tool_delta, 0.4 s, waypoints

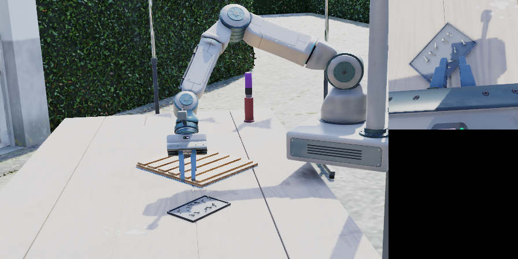R -39 497 1415, 0 73 -68, -100 0 0, 18. Base. Camera 574, -1 25 97, 100 4 0

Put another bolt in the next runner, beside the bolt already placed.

R502500558497513502500 B500500500
